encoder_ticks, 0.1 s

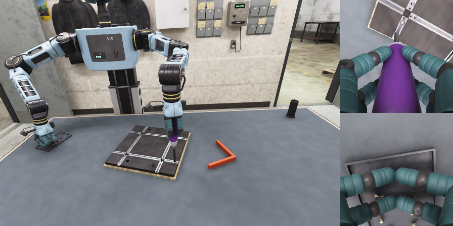R joints 58 59 -95 100 -122 60 -10, 433 -294 -3, 11 -6 -99, -48 -88 0, 0, tips 19 -8 107, 19 7 107, -19 6 107, -19 -7 107. L joints 77 41 -77 53 80 -88 22, 595 368 173, -1 0 -100, -98 -19 1, 11, tips 19 13 130, 19 -13 129, -19 -9 129, -19 10 129. Torso joints 731. Base. Camera 1162 385 548, -89 -4 -46, -2 100 -5
2711,2721,968,3182,664,2734,1934,0,19,-8,107,19,7,107,-19,6,107,-19,-7,107,2923,2518,1172,2649,2954,1051,2293,11,19,13,130,19,-13,129,-19,-9,129,-19,10,129,731,0,0,2048

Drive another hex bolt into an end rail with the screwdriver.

2711,2721,968,3182,664,2734,1934,0,19,-8,107,19,7,107,-19,6,107,-19,-6,107,2920,2519,1172,2650,2954,1052,2293,0,18,1,125,22,7,119,-16,6,121,-16,-3,123,731,0,0,2048
